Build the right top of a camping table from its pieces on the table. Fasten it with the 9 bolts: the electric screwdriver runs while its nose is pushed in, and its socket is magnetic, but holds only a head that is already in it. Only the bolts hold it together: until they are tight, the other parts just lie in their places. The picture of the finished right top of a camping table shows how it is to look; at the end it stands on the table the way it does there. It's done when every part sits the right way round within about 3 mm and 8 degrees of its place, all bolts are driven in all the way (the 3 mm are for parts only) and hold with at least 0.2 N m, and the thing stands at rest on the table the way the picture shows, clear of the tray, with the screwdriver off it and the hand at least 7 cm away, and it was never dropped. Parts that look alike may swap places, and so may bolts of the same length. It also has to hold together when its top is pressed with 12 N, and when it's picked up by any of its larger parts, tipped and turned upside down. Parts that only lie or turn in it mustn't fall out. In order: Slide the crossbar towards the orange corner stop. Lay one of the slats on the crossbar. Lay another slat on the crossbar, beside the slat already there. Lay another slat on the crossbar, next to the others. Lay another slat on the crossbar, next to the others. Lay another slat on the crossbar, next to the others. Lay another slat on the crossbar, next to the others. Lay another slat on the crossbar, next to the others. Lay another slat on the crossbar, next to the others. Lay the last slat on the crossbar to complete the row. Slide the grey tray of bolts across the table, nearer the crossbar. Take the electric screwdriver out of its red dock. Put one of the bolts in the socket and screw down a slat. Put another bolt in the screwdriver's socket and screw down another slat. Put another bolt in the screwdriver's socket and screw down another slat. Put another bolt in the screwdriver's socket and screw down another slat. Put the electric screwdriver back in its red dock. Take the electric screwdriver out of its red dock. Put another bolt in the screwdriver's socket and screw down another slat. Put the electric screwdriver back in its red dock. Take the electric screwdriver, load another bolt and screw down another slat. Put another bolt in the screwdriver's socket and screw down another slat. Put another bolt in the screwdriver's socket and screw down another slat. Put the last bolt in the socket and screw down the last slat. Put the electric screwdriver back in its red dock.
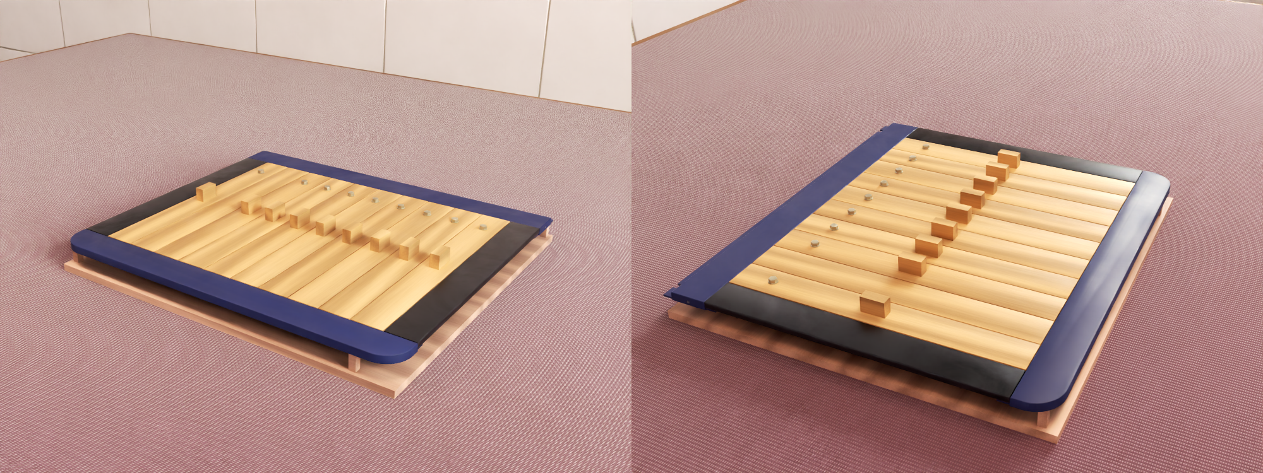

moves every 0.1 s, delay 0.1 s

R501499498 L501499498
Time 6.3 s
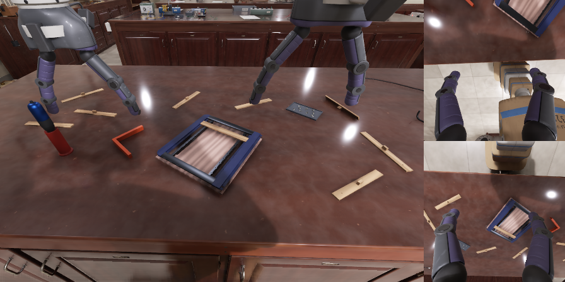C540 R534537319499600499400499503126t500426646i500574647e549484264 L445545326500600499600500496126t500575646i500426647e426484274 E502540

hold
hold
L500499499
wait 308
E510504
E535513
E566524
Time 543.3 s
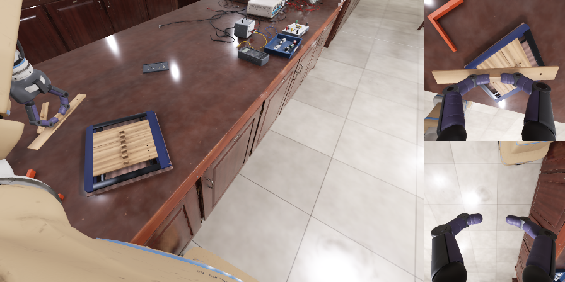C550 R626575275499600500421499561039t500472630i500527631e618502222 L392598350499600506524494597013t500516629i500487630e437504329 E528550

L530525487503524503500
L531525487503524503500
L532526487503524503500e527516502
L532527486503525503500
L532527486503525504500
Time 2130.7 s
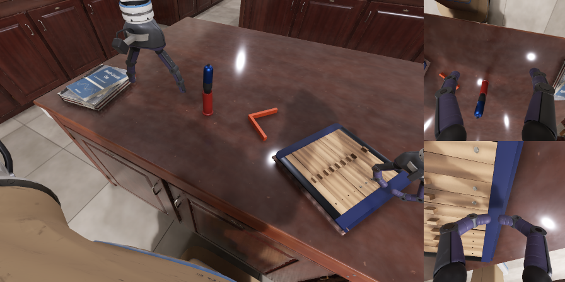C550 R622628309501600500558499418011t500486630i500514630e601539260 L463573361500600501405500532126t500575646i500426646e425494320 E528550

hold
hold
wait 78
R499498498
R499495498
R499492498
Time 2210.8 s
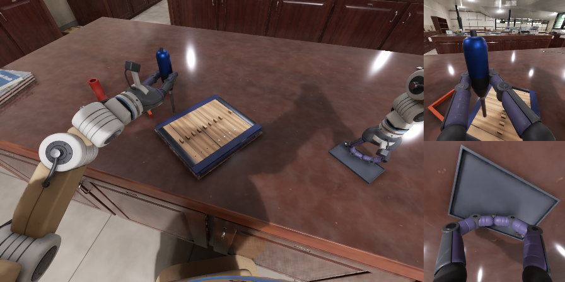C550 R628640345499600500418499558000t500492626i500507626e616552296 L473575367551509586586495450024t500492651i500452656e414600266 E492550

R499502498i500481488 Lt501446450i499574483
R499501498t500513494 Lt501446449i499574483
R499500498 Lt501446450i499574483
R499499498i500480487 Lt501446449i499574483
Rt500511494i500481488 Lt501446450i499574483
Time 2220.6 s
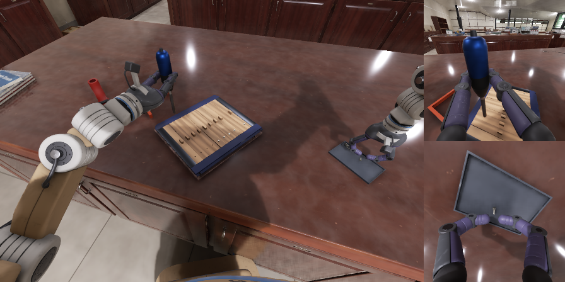C550 R628636344499600500418499558013t500485630i500514630e618548295 L472575367551509586586495450024t500492651i500452656e413600265 E492550

Lt501446450i499574483
Lt501446449i499574483
Lt501446450i499574483
Lt501446449i499574483
Lt501446450i499574483
Lt501446449i499574483
Lt501446450i499574483
Lt501446449i499574483
Lt501446450i499574483
Lt501446449i499574483
Lt501446450i499574483
Lt501446449i499574483
Lt501446450i499574483
Lt501446449i499574483
Lt501446450i499574483
Lt501446449i499574483
Lt501446450i499574483
Lt501446449i499574483
Lt501446450i499574483
Lt501446449i499574483
Lt501446450i499574483
Lt501446449i499574483
Lt501446450i499574483
Lt501446449i499574483
Lt501446450i499574483
R498499497 Lt501446449i499574483
R497500495500501500500 Lt501446450i499574483
R497501495499502500500 Lt501446449i499574483
R497501495 Lt501446450i499574483
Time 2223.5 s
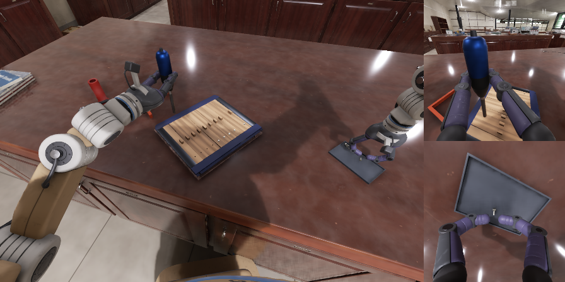C550 R628636344499600500419499559013t500485630i500514630e618549294 L472575367551509586586495450024t500492651i500452656e413600265 E492550

R497500496500501500500 Lt501446449i499574483
Lt501446450i499574483
Lt501446449i499574483
Lt501446450i499574483
Lt501446449i499574483
Lt501446450i499574483
R499498499 Lt501446449i499574483
Lt501446450i499574483
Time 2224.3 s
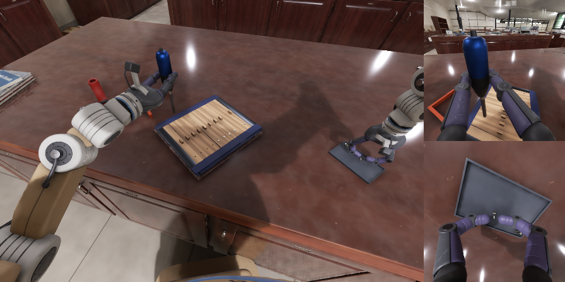C550 R627637343499600499420499560013t500485630i500514630e619549294 L472575367551509586586495450024t500492651i500452656e413600265 E492550

Lt501446449i499574483
R499499498 Lt501446450i499574483
R499501498 Lt501446449i499574483
R499502499 Lt501446450i499574483
R499502499 Lt501446449i499574483
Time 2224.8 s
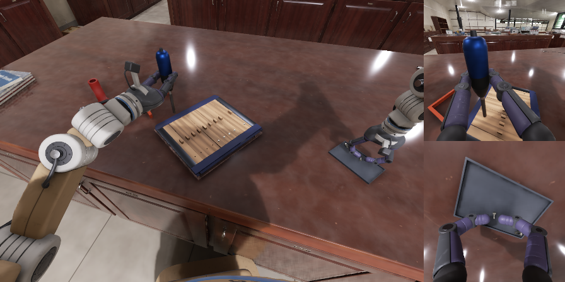C550 R627638343498600499420499560013t500485630i500514630e618549294 L472575367551509586586495450024t500492651i500452656e413600265 E492550

Lt501446450i499574483
R499500498 Lt501446449i499574483
Lt501446450i499574483
R499500498 Lt501446449i499574483
Lt501446450i499574483
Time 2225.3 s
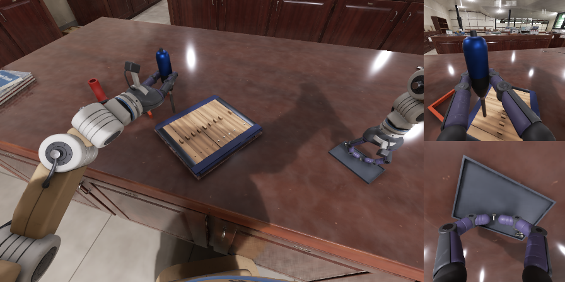C550 R627639343498600499420499560013t500485630i500514630e618550294 L472575367551509586586495450024t500492651i500452656e413600265 E492550

R499500498 Lt501446449i499574483
Lt501446450i499574483
R499498498t500500501i500501501 Lt501446449i499574483
Lt501446450i499574483
Lt501446449i499574483
Lt501446450i499574483
Lt501446449i499574483
Ri500501501 Lt501446450i499574483
Lt501446449i499574483
Rt500499501 Lt501446450i499574483
Lt501446449i499574483
Lt501446450i499574483
Lt501446449i499574483
R499501498 Lt501446450i499574483
R499503498i500499500 Lt501446449i499574483
R499503498t500503498i500494497 Lt501446450i499574483
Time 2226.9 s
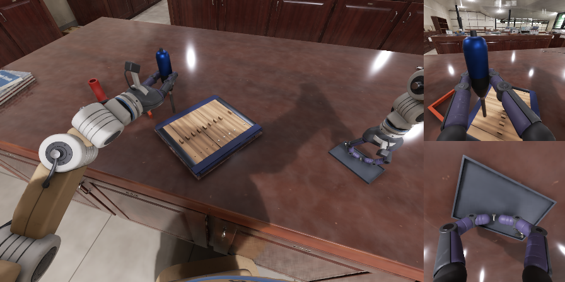C550 R627639343499600499420499560014t500485630i500515630e618550294 L472575367551509586586495450024t500492651i500452656e413600265 E492550

R499504498t500507497i500489495 Lt501446449i499574483
Rt500510495i500486492 Lt501446450i499574483
R498502498t500507498i500490495 Lt501446449i499574483
R498502499t500503501i500495499 Lt501446450i499574483
R498503499t500501502i500498501 Lt501446449i499574483
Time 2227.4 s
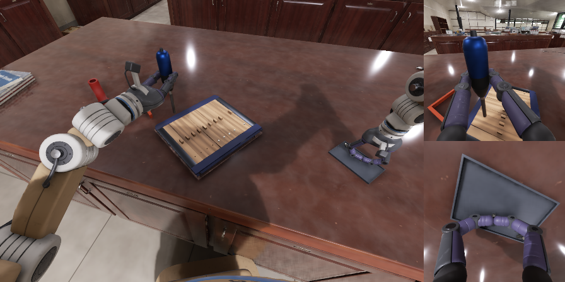C550 R627641343499600499420499560000t500491626i500506626e617551295 L473575367551509586586495450024t500492651i500452656e413600266 E492550

R498504499t500500503i500500502 Lt501446450i499574483
Rt500499503i500502502 Lt501446449i499574483
Rt500498503i500503503 Lt501446450i499574483
R498505499i500502502 Lt501446449i499574483
Rt500500502i500500501 Lt501446450i499574483
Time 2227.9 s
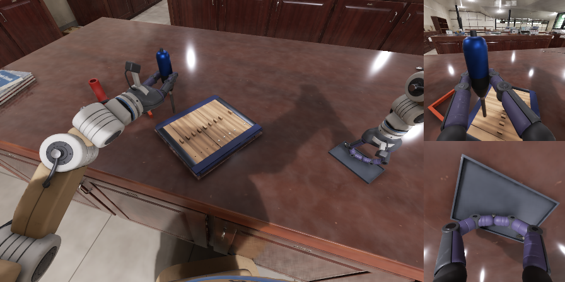C550 R628641344499600499420499560000t500491626i500506626e617551295 L473575367551509586586495450024t500492651i500452656e414600266 E492550

Rt500501502i500498501 Lt501446449i499574483
Rt500504500i500493498 Lt501446450i499574483
Rt500505500i500492497 Lt501446449i499574483
Rt500506499i500491496 Lt501446450i499574483
Lt501446449i499574483
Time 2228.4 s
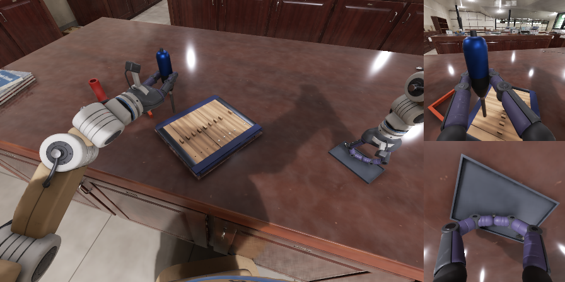C550 R628641344499600499420499560000t500491625i500506626e617551296 L473575367551509586586495450024t500492651i500452656e414600266 E492550

Lt501446450i499574483
Lt501446449i499574483
Lt501446450i499574483
Lt501446449i499574483
Lt501446450i499574483
Lt501446449i499574483
Re495516501 Lt501446450i499574483
R499504498t500509497i500486493 Lt501446449i499574483
R499503497t500512494i500482488 Lt501446450i499574483
R499502497t500512494 Lt501446449i499574483
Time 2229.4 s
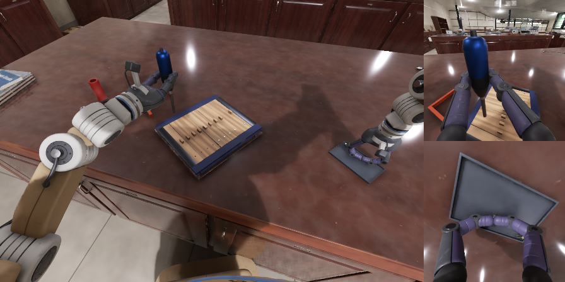C550 R628640344498600500420499560000t500492626i500506626e617554295 L473575367551509586586495450024t500492651i500452656e414600266 E492550

R499501497t500513494i500481488 Lt501446450i499574483
R499500497 Lt501446449i499574483
R498499498i500480487e498497502 Lt501446450i499574483
R498499498i500479486 Lt501446449i499574483
Rt500512492i500479485 Lt501446450i499574483
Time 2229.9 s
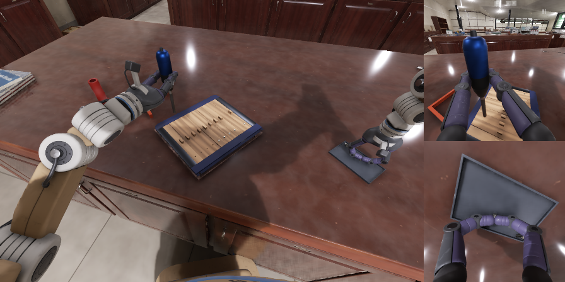C550 R627640343498600499420499560000t500493627i500507627e617553295 L473575367551509586586495450024t500492651i500452656e414600266 E492550

Ri500480485 Lt501446449i499574483
Rt500509494i500483488 Lt501446450i499574483
Rt500507496i500486491 Lt501446449i499574483
R499499498t500505497i500489493 Lt501446450i499574483
Rt500503499i500493496 Lt501446449i499574483
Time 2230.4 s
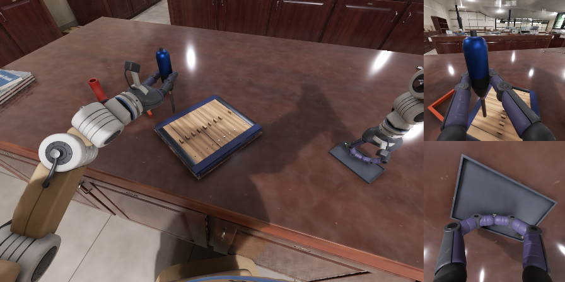C550 R627640343498600499420499560000t500493627i500506628e617553295 L473575367551509586586495450024t500492651i500452656e413600266 E492550

Rt500501500i500496498 Lt501446450i499574483
Rt500499501i500499500 Lt501446449i499574483
R499499498 Lt501446450i499574483
Ri500499499 Lt501446449i499574483
Rt500502500i500496499 Lt501446450i499574483
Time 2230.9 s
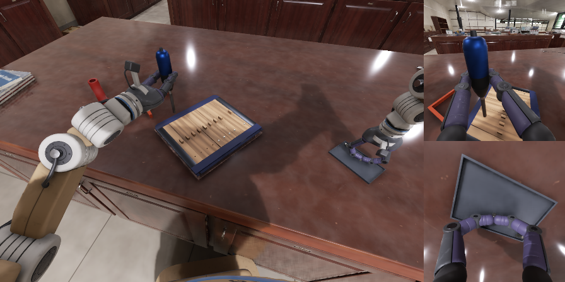C550 R627640343498600499420499560000t500492628i500506628e617553294 L473575367551509586586495450024t500492651i500452656e413600265 E492550

R499498497t500503499i500496498 Lt501446449i499574483
Ri500495498 Lt501446450i499574483
Rt500504498i500494497 Lt501446449i499574483
Rt500505498i500493496 Lt501446450i499574483
R499498499i500492496 Lt501446449i499574483
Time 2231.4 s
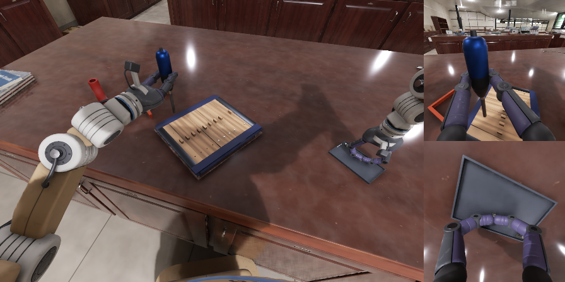C550 R627640343498600499420499560000t500492628i500506628e618552294 L472575367551509586586495450024t500492651i500452656e413600265 E492550

Rt500506497i500491495 Lt501446450i499574483
Ri500490494 Lt501446449i499574483
R498498498t500507496i500489494 Lt501446450i499574483
Ri500488493e498496502 Lt501446449i499574483
R499498498t500508495i500488492 Lt501446450i499574483
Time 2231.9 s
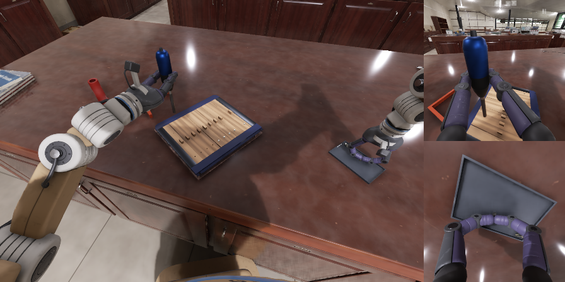C550 R627639343499600499420499560000t500493629i500506629e618552294 L472575367551509586586495450024t500492651i500452656e413600265 E492550

Rt500506497i500490494 Lt501446449i499574483
R499498498t500503498i500494496 Lt501446450i499574483
Rt500502499i500496498 Lt501446449i499574483
Lt501446450i499574483
R499497498 Lt501446449i499574483
Lt501446450i499574483
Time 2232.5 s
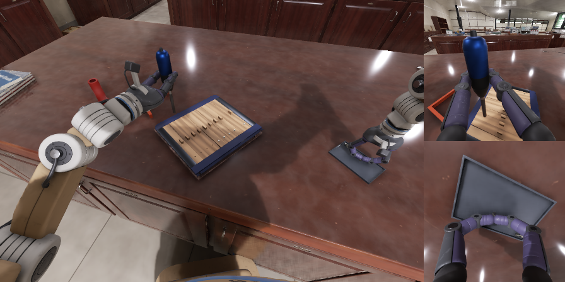C550 R627639343498600499420499560000t500493629i500506629e618551294 L472575367551509586586495450024t500492651i500452656e413600265 E492550

R498496498 Lt501446449i499574483
R498494498 Lt501446450i499574483
R499493499 Lt501446449i499574483
R499492499 Lt501446450i499574483
R498493498 Lt501446449i499574483
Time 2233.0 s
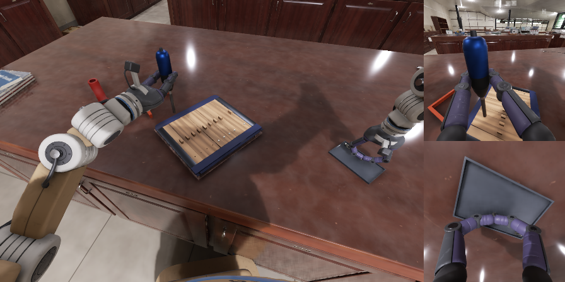C550 R627638343499600499420499560000t500493629i500506629e618550294 L472575366551509586586495450024t500492651i500452656e413600265 E492550

R499493498e499494502 Lt501446450i499574483
R499495498 Lt501446449i499574483
Lt501446450i499574483
Lt501446449i499574483
Lt501446450i499574483
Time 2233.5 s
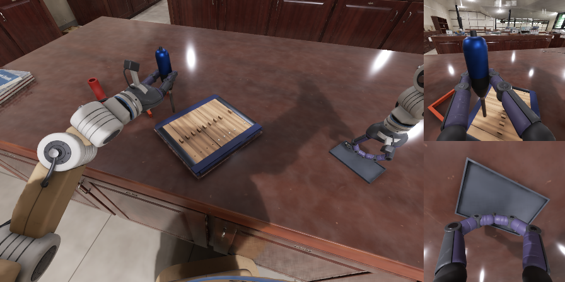C550 R627635343498600499420499560000t500493629i500506629e619547294 L472574366551509586586495450024t500492651i500452656e413600266 E492550

R499498498 Lt501446449i499574483
Lt501446450i499574483
Lt501446449i499574483
Lt501446450i499574483
Lt501446449i499574483
Lt501446450i499574483
Lt501446449i499574483
Lt501446450i499574483
Lt502446449i499574483
Lt501446450i499574483
Lt502446449i499574483
Lt501446450i499574483
Lt502446449i499574483
Lt502446450i499574483
Lt502446449i499574483
Lt502446450i499574483
Lt502446449i499574483
Lt502446450i499574483
Lt502446449i499574483
Lt502446450i499574483
Lt502446449i499574483
Lt502446450i499574483
Lt502446449i499574483
Lt502446450i499574483
Lt502446449i499574483
Lt502446450i499574483
Lt502446449i499574483
Lt502446450i499574483
Lt502446449i499574483
Lt502446450i499574483
Lt502446449i499574483
Lt502446450i499574483
Lt502446449i499574483
Lt502446450i499574483
Lt502446449i499574483
Lt502446450i499574483
Lt502446449i499574483
Lt502446450i499574483
Lt502446449i499574483
Lt502446450i499574483
Lt502446449i499574483
Lt502446450i499574483
Lt502446449i499574483
Lt502446450i499574483
Lt502446449i499574483
Lt502446450i499574483
Lt502446449i499574483
Lt502446450i499574483
Lt502446449i499574483
Lt502446450i499574483
Lt502446449i498574483
Lt502446450i498574483
Lt502446449i498574483
Lt502446450i498574483
Lt502446449i498574483
Lt502446450i498574483
Lt502446449i498574483
Lt502446450i498574483
Lt502446449i498574483
Lt502446450i498574483
Lt502446449i498574483
Lt502446450i498574483
Lt502446449i498574483
Lt502446450i498574483
Lt502446449i498574483
Lt502446450i498574483
Lt502446449i498574483
Lt502446450i498574483
Lt502446449i498574483
Lt502446450i498574483
Lt502446449i498574483
Lt502446450i498574483
Lt502446449i498574483
Lt502446450i498574483
Lt502446449i498574483
Lt502446450i498574483
Lt502446449i498574483
Lt502446450i498574483
Lt502446449i498574483
Lt502446450i498574483
Lt502446449i498574483
R499497498 Lt502446450i498574483
R499496498 Lt502446449i498574483
R498494499 Lt502446450i498574483
R497493499e497494503 Lt502446449i498574483
R494491499501501500500 L499498498t502446450i498574483
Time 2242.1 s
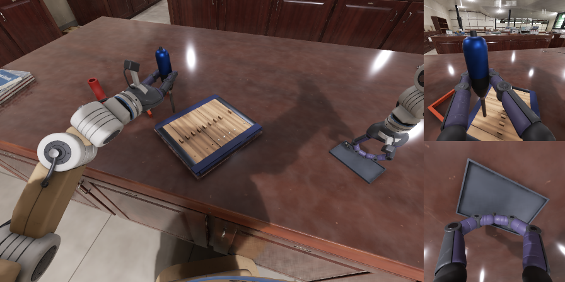C550 R627634343499600499420499560000t500493629i500506629e619547293 L472574366551509586586495450024t500492651i500452656e413600266 E492550

R491490499501501501500 L499499498500499499500t502446449i498574483
R487490500501502502500e499493501 L500499497t502446450i498574483
R483490501501502503500 L500498497500499499500t502446449i498574483
R479490502502503504500 L500498497499499499500t502446450i498574483
R477492502502503504500 Lt502446449i498574483
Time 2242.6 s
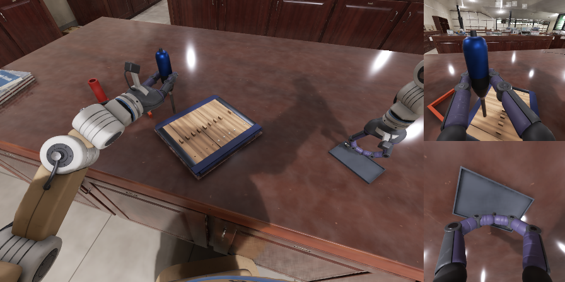C550 R622631344496600501421496561000t500493629i500506629e620544293 L473575366550508586587494451024t500492651i500452656e414601265 E492550

R476494502502504505500 L500499497500499499500t502446450i498574483
R474495503502504505500 L500499497500499499500t502446449i498574483
R472495503502504505500 L500499496499498498500t502446450i498574483
R472495502502504505500 L500499496499498498500t502446449i498574483
R473494502502505506500 L500499496499498498500t502446450i498574483
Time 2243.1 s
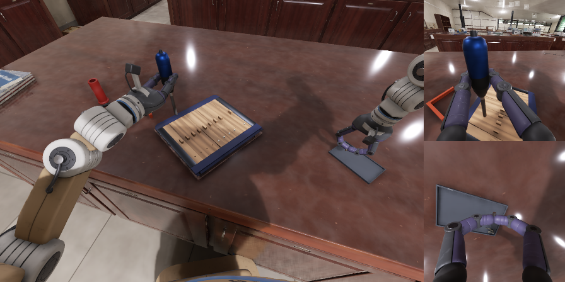C550 R608628347488599506427487567000t500493629i500506629e621544291 L473576365548509587588490453024t500492651i500452656e416602263 E492550

R473494502502505506500 L500499497t502446449i498574483
R472495502501505507500 L501499497499498498500t502446450i498574483
R471495502501505507500 L501500496499498498500t502446449i498574483
R470494502501506507500 L501499495499497497500t502446450i498574483
R472494501501506507500 L501499495499497497500t502446449i498574483
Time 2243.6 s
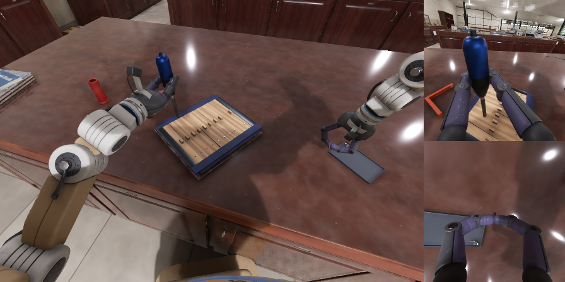C550 R593626349478597510435478573000t500493629i500506629e621545292 L474576364545509589589486456024t500492651i500452656e418604261 E492550

R473495500501506507500 L501500495498497497500t502446450i498574483
R472495501501506508500 L501500495499497497500t502446449i498574483
R471495500500506508500e497501503 L501499495499498497500t502446450i498574483
R469495500499507509500 L501500495499497497500t502446449i498574483
R468494500499507509500 L501500495498496497500t502447450i498574483
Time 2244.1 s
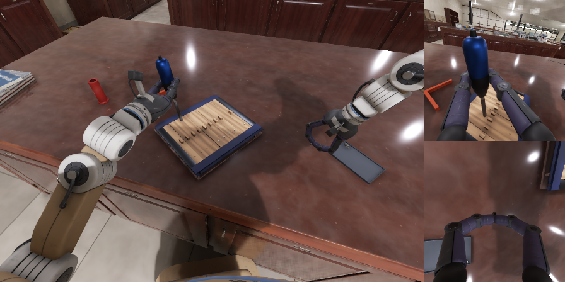C550 R580625350468594513446470579000t500493629i500506629e621547292 L475577362542509590590480460024t500492651i500452656e421606259 E492550

R470495500499507509500i500495497 L502502494498496496500t502446449i498574483
R471496500498507509500t500503498i500494496 L502500494498497496500t502447451i498574483
R468496501498507510500t500504498i500493496 L502500493498496496500t502446449i498574483
R466496500497507510500 L502500494498496496500t502447450i498574483
R466496500497507510500t500505497i500492495 L502500495498497497500t502446449i498574483
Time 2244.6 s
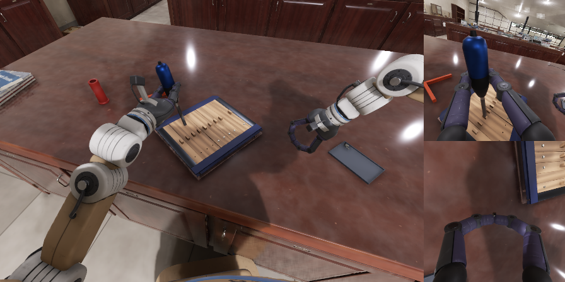C550 R562624351454587516464465586000t500493629i500506629e618551294 L476579359536510593591472468024t500492650i500452656e428608255 E492550

R466496500496507511500i500491494 L501500495499497498500t502447451i498574483
R467497500496507511500t500506497i500490494 L500500495499497497500t502446449i498574483
R468497500496507510500t500506496i500490493 L501500495498497497500t502447451i498574483
R466497500495506510500i500489493 L502500495498497497500t502446449i498574483
R464498500495506511500t500507496i500488492 L501500495499497497500t502447451i498574483
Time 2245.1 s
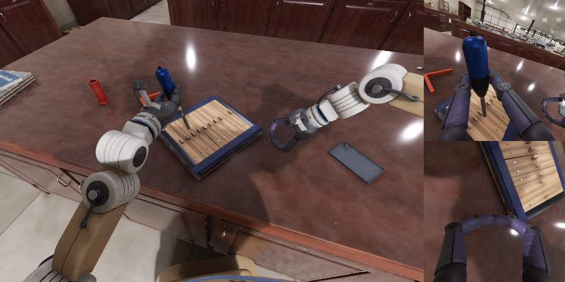C550 R547623352442580516480467592000t500493629i500506630e615555296 L477580358532511594590466473024t500492650i500452656e431609253 E492550

R462498500494507512500 L500499496499498497500t502446449i498574483
R463498500494507512500t500504497i500492495 L501498497499498498500t502447451i498574483
R464498500495506511500t500502499i500495497 L501499497499498498500t502446449i498574483
R465498499495506511500 L501500496499498498500t502447451i498574483
R465499498494506511500 L500499496499498498500t502446449i498574483
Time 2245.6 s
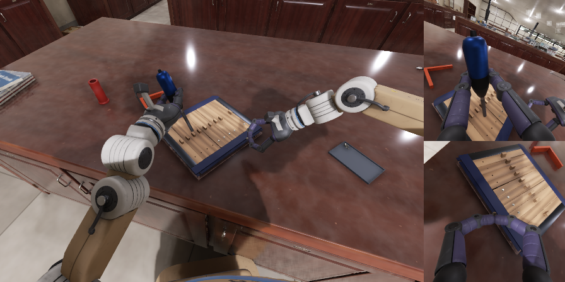C550 R526622352427567516498476597000t500493629i500506630e608564299 L478581356528512595590461478024t500492650i500452656e436610250 E492550

R463499498494506511500 L501499497499498499500t502447451i498574483
R463499498494506511500e484515504 L501499497499498499500t502446449i498574483
R465499498495506511500 Lt502447451i498574483
R466499497495505510500 L500498497500499499500t502446449i498574483e496500503
R465499497495505510500 L500498497500499499500t502447451i498574483
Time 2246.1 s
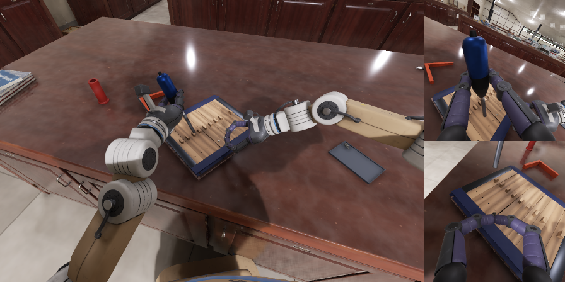C550 R509622352418555517511486598000t500493629i500506630e601570300 L478581355526513596589459481024t500492650i500452656e439609250 E492550

R468499497495505510500 L499499497500499499500t502446449i498574483e494499505
R472500496496504509500 L500499498499499499500t502447451i498574483
R479499497497504506500 L499498498t502446449i498574483e496499504
R483498497498503505500 L500498498t502447451i498574483
R489498498 Lt502446449i498574483
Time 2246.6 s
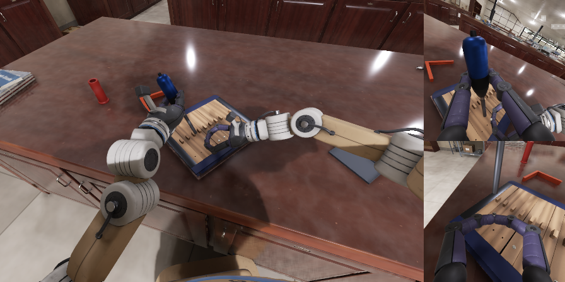C550 R494622351412543519520497598000t500493629i500506630e593578300 L479581355525514596589457483024t500492650i500452656e437609251 E492550

R493499499499501502500 Lt502447451i498574483
R497499499 Lt502446449i498574483
Lt502447451i498574483
Lt502446449i498574483
Lt502447451i498574483
